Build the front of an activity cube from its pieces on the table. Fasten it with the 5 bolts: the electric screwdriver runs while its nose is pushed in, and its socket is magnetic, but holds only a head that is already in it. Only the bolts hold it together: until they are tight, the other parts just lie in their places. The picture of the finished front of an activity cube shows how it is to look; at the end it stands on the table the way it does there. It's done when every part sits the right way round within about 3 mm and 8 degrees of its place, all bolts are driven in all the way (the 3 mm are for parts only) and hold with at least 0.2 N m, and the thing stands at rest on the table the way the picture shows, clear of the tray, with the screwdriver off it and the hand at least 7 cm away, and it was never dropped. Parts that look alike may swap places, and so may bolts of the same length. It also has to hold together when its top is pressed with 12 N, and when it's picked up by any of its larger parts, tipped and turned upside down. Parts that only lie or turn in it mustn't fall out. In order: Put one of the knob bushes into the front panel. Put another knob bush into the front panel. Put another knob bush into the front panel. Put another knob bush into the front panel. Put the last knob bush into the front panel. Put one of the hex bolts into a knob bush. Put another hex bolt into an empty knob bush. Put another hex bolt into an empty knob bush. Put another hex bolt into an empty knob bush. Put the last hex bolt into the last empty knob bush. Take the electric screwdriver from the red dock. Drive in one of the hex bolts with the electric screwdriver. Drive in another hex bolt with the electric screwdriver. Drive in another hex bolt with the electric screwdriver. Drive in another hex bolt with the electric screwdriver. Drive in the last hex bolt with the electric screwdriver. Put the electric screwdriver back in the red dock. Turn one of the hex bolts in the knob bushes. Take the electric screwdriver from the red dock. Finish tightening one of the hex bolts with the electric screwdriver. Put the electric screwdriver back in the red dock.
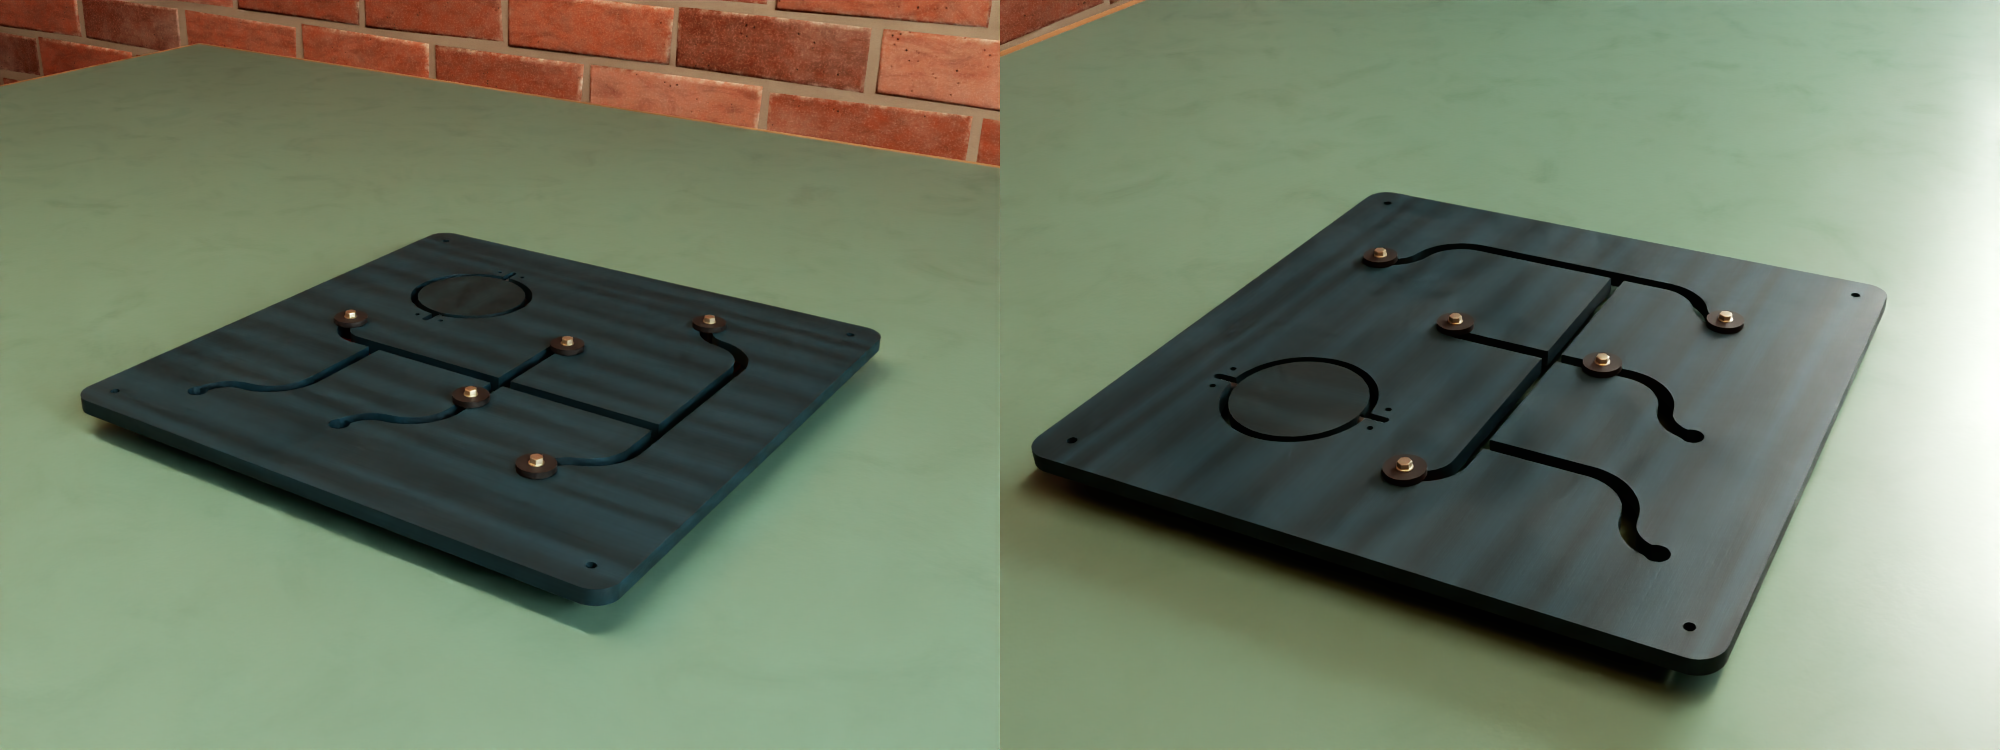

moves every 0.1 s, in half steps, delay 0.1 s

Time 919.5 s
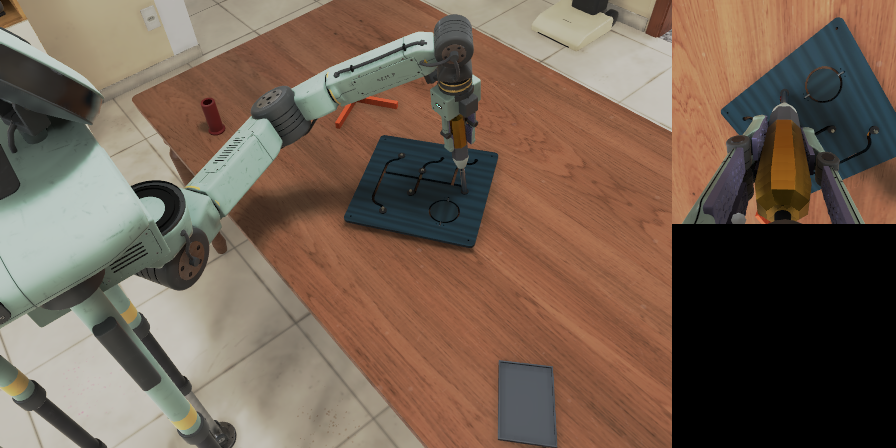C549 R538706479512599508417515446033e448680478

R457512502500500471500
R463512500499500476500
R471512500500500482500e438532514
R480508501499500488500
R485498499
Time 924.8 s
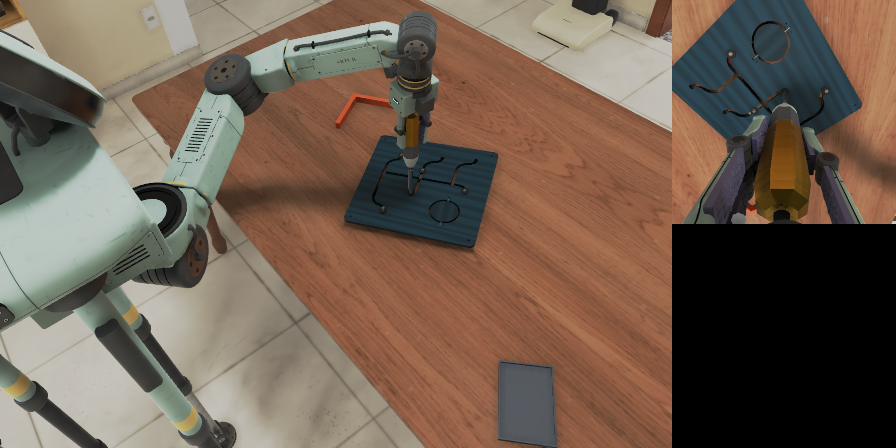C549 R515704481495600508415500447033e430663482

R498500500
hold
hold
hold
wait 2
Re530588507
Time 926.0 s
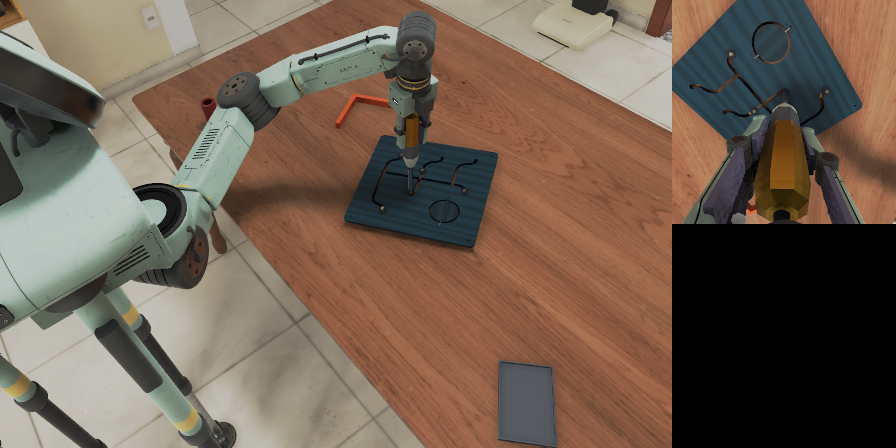C549 R515704481495600508415500447033e434674483

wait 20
R500502500
R500506500
R500508500
R500508500
R500508500
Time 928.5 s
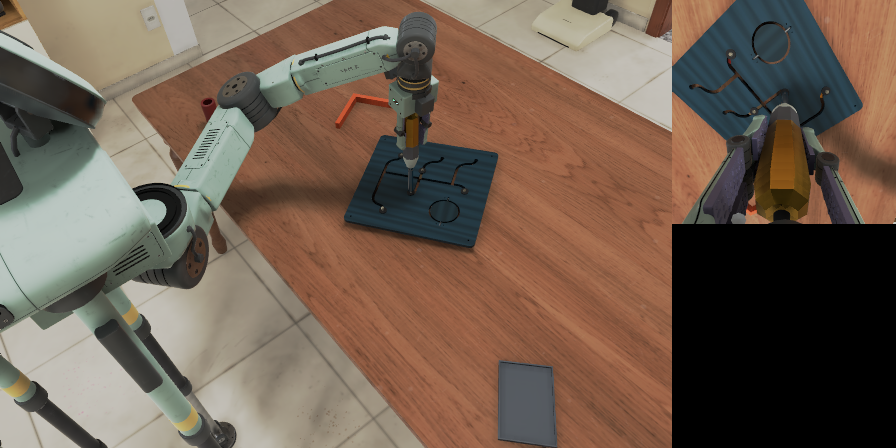C549 R515704481495600508415500447033e434675483

hold
R500508500
R498508500
R498510500
hold
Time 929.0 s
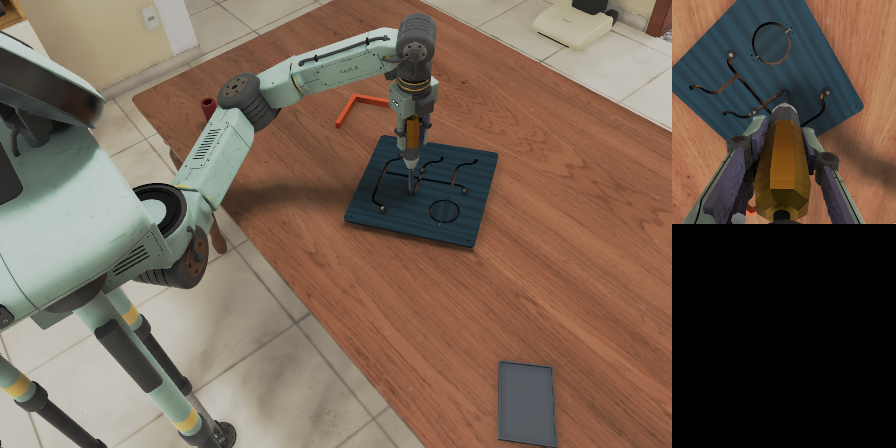C549 R515705480495600508415500447033e433675483

hold
hold
R500510502
hold
hold
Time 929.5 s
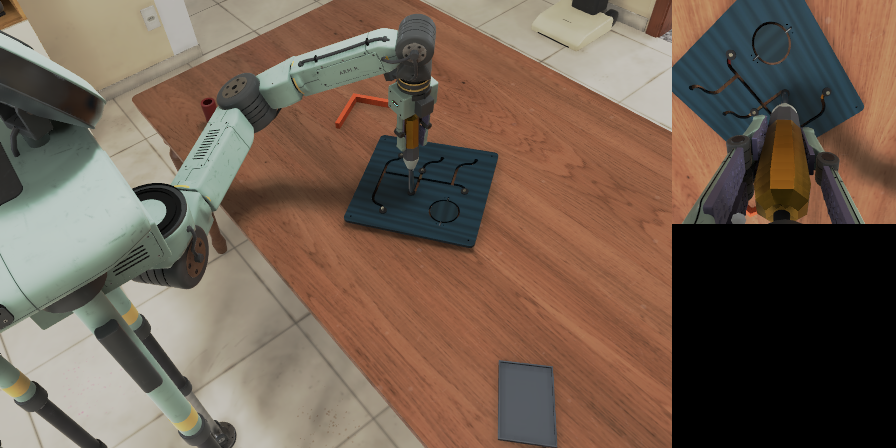C549 R515705481495600508415500447033e434675483

R500510502
hold
hold
R500510500
hold
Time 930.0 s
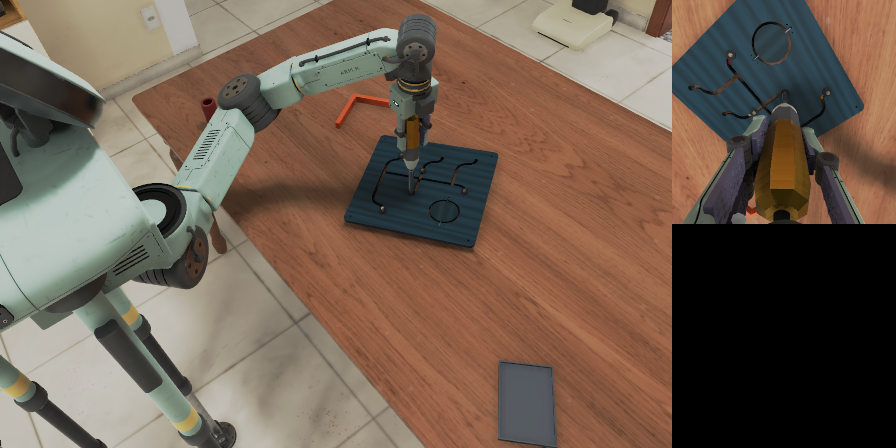C549 R515705481495600508415500447033e434676483

hold
R500510502
hold
hold
R500512500
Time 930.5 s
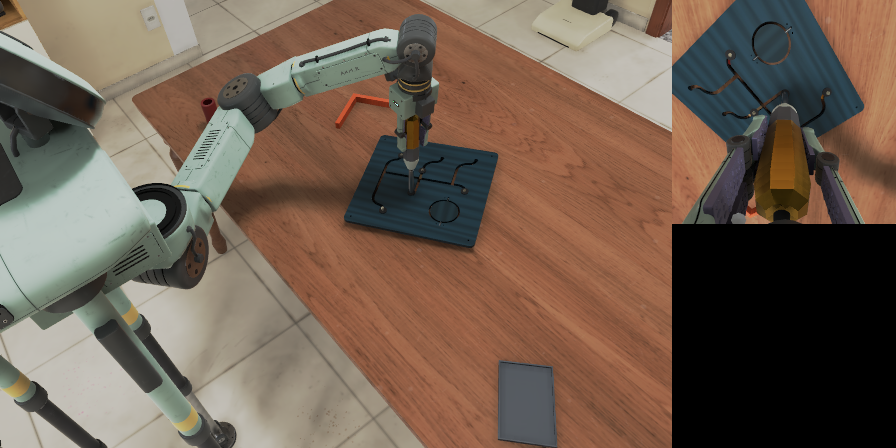C549 R515705481495600508415500447033e434676483

hold
R500510502
hold
hold
R500510500
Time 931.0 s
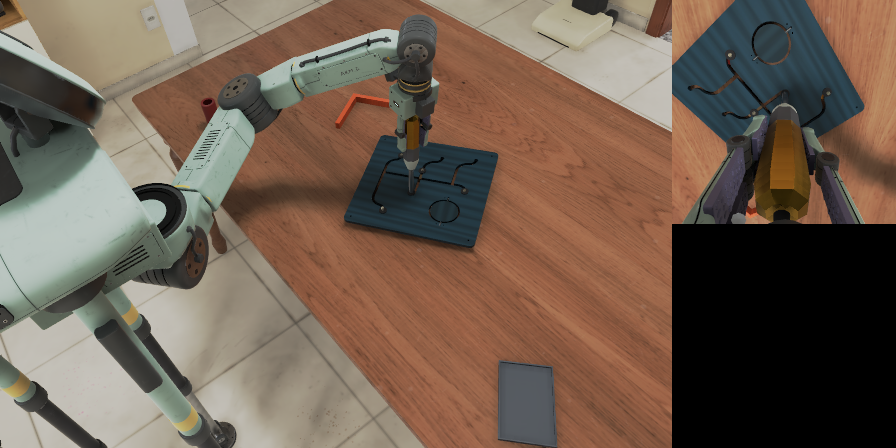C549 R515705481495600508415500447033e434676483

hold
hold
R498512502
hold
R500510502
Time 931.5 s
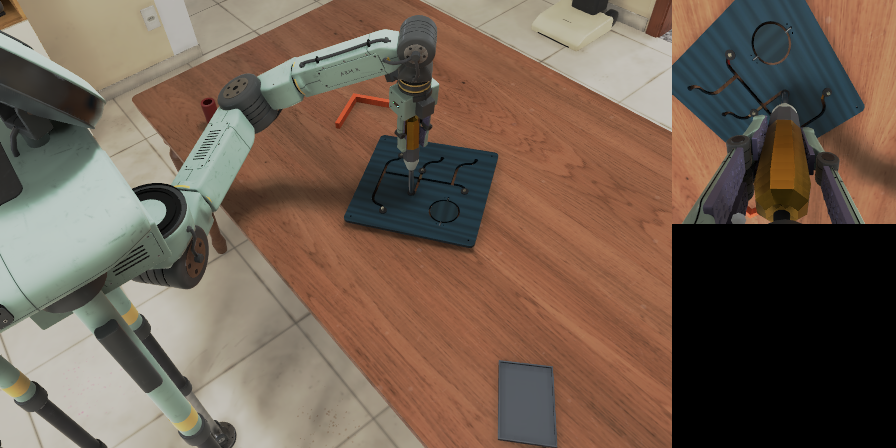C549 R515706481495600508415500447033e434676483

hold
R500510500
hold
hold
R500512502
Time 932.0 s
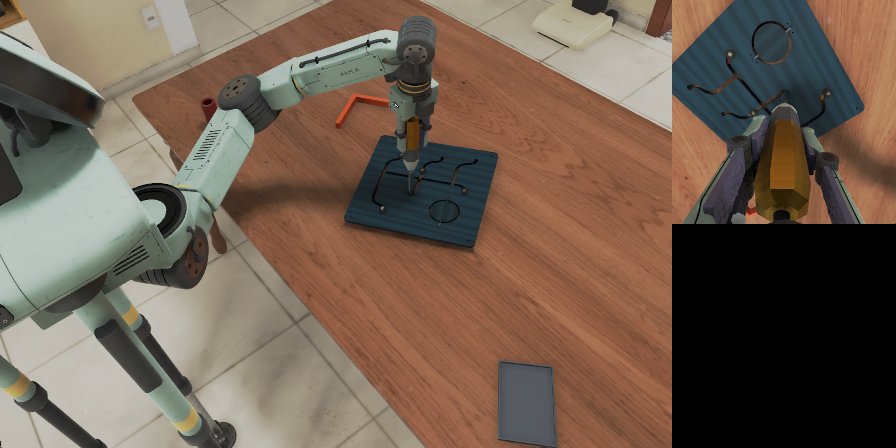C549 R515706481495600508416500446033e434676483

hold
R500510502500500502500
hold
hold
R500512500
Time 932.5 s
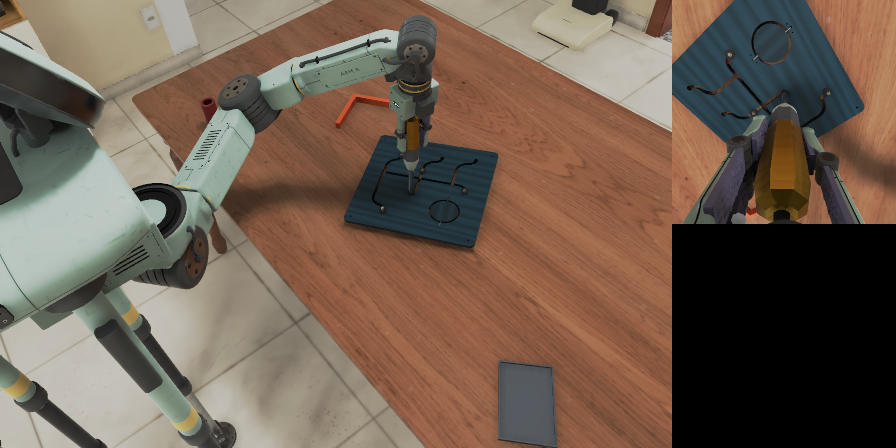C549 R515706481495600508416500446033e434676483

hold
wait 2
R500510502
hold
hold
R500512500
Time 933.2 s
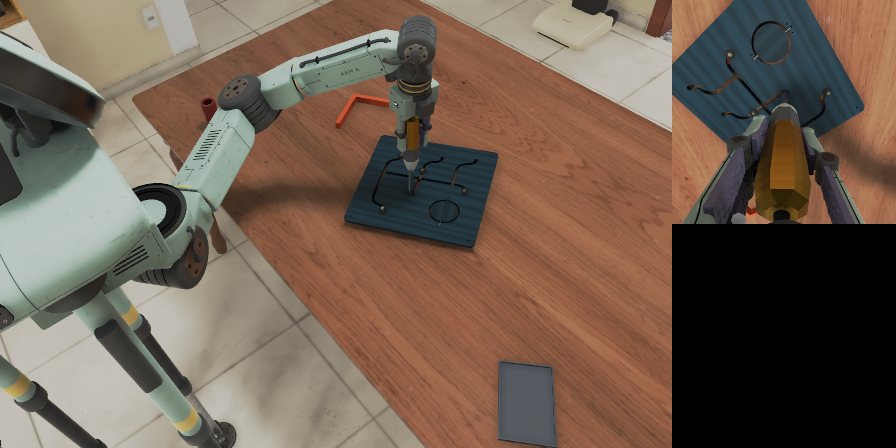C549 R515706481495600508416500446033e434676483

hold
hold
R500510502
hold
hold
hold
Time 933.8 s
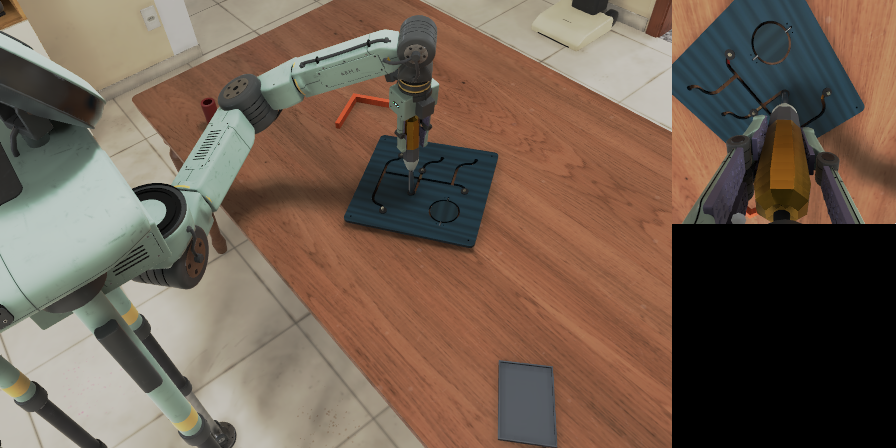C549 R515706481495600508416500446033e434676483

hold
hold
hold
Re506524501
hold
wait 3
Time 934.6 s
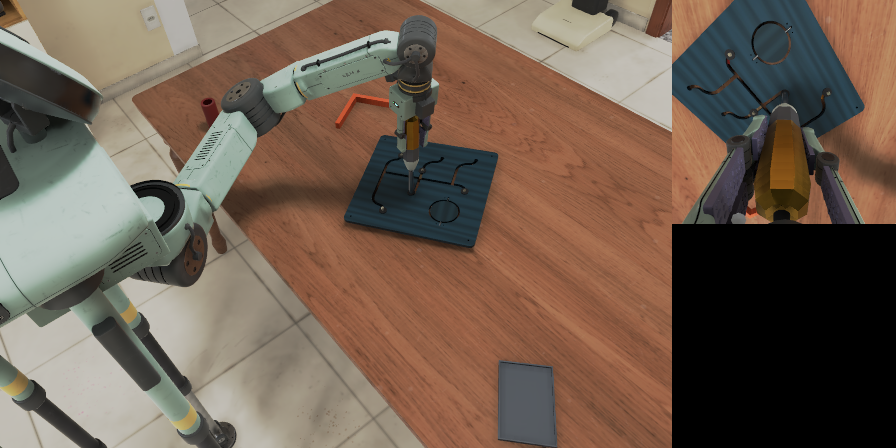C549 R515706481495600508416500446033e435679483

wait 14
R500512500
hold
hold
R500510502
hold
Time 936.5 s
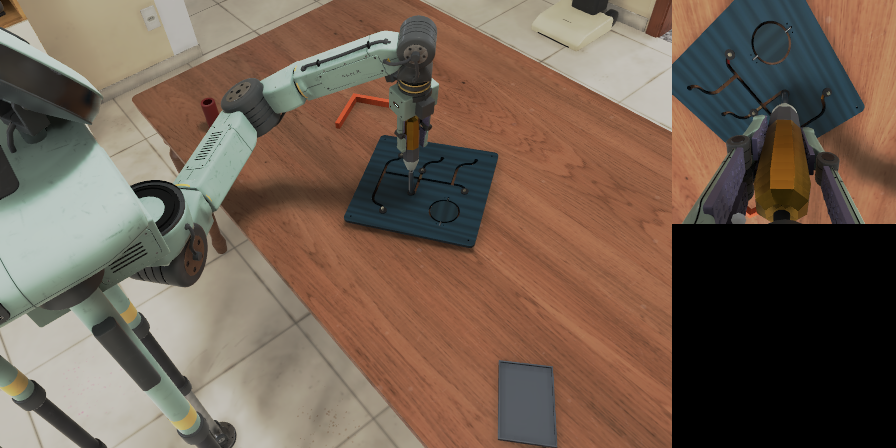C549 R515706481495600508416500446033e435679483

hold
R500512500
hold
hold
R500510502
hold
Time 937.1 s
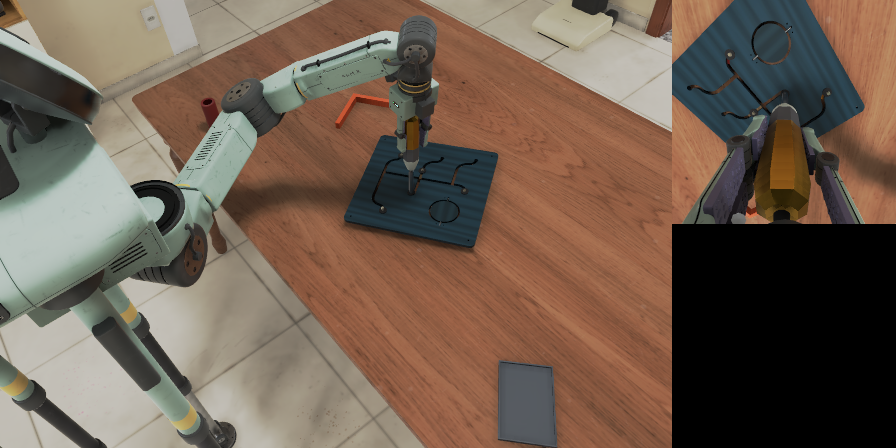C549 R515706481495600508416500446033e435679483

hold
R500512500
hold
hold
R500510502
hold
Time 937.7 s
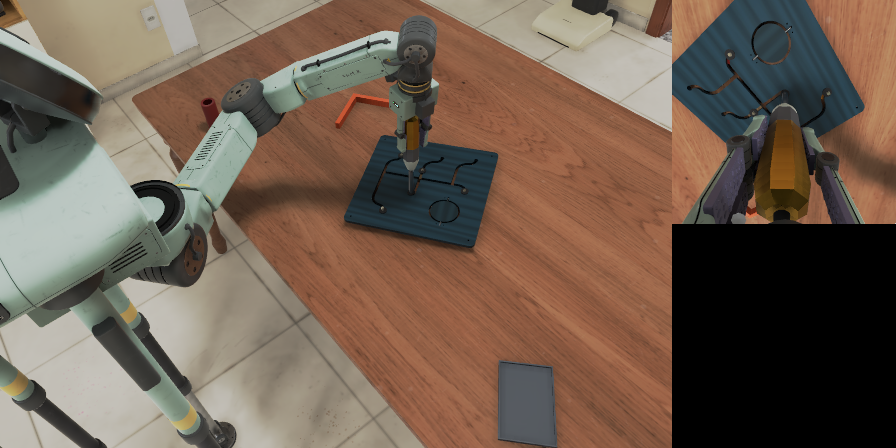C549 R515706481495600508416500446033e435679483

hold
hold
R500512500
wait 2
R500510502
hold
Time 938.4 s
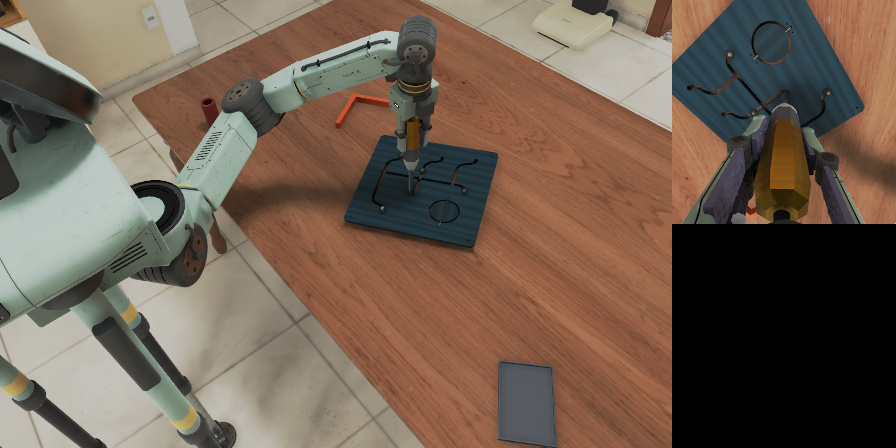C549 R515706481495600508416500446033e435679483

hold
R500512500
hold
hold
R500510502
hold
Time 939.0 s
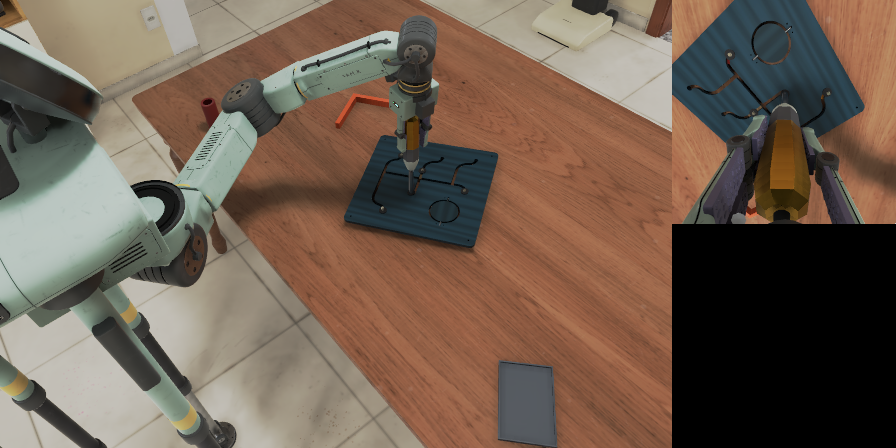C549 R515706481495600508416500446033e435679483

hold
hold
hold
hold
hold
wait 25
